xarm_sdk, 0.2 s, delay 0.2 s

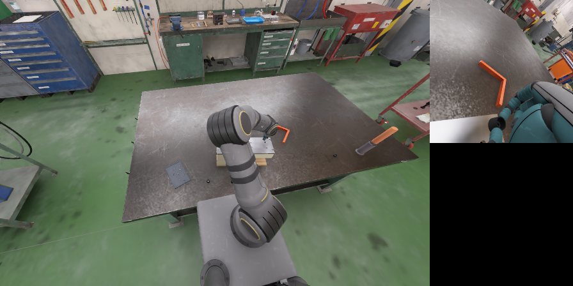R 438 -234 932, 0 0 -100, 50 -86 0, 5, tips 14 26 90, 15 52 92, 5 36 58. Base. Camera 12 144 1550, 58 -12 -81, -20 -98 0
arm.set_servo_cartesian([438.5, -233.8, 931.5, -179.8, -0.1, 30.3])
arm.set_gripper_position(54)
arm.move_thumb(14.2, 26.4, 90.4)
arm.move_index(14.9, 51.9, 91.5)
arm.move_middle(5.3, 36.5, 58.3)
base.move(0.0, 0.0, 0.0)

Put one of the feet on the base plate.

arm.set_servo_cartesian([439.0, -232.5, 927.5, -180.1, -0.4, 30.6])
arm.set_gripper_position(31)
arm.move_thumb(14.6, 27.4, 90.3)
arm.move_index(14.9, 50.3, 90.9)
arm.move_middle(5.2, 36.3, 57.6)
base.move(0.0, 0.2, 0.0)
